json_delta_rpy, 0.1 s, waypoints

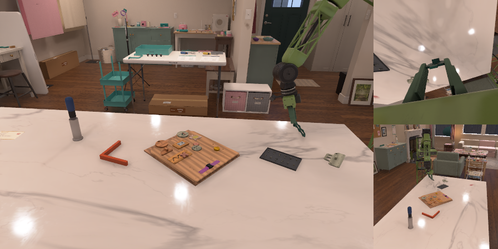R 900 -38 80, -23 25 -94, -74 -68 0, 38. Base. Camera 1780 726 593, -35 -82 -45, -92 39 0

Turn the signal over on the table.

{"arm": {"position": {"x": -5.1, "y": -4.6, "z": 12.8}, "rotation": {"roll": -11.6, "pitch": -10.1, "yaw": -7.1}, "grip": 0.33}, "base": {"forward": -0.1, "left": -0.3, "turn_left": 0.0}}
